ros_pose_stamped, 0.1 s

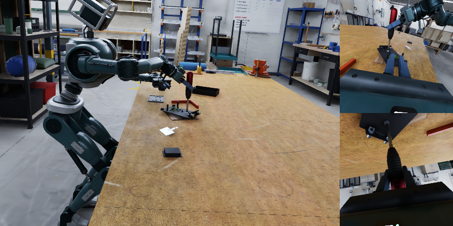R 583 -128 166, 78 14 -61, -17 98 0, 34. L 462 72 115, 33 -94 -5, -94 -33 -1, 12. Base. Camera 434 -1713 511, 3 95 -30, 100 -1 6
right_pose: {position: {x: 0.5828, y: -0.1281, z: 0.1663}, orientation: {x: -0.079, y: 0.893, z: 0.039, w: 0.441}}
right_gripper: {position: 0.0336}
left_pose: {position: {x: 0.4619, y: 0.0719, z: 0.1146}, orientation: {x: 0.589, y: -0.421, z: 0.566, w: 0.395}}
left_gripper: {position: 0.0121}
base: {forward: 0.0000, left: 0.0000, turn_left: 0.000}

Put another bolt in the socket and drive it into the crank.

right_pose: {position: {x: 0.5831, y: -0.1266, z: 0.1658}, orientation: {x: -0.079, y: 0.893, z: 0.039, w: 0.441}}
right_gripper: {position: 0.0001}
left_pose: {position: {x: 0.4617, y: 0.0719, z: 0.1146}, orientation: {x: 0.588, y: -0.421, z: 0.566, w: 0.395}}
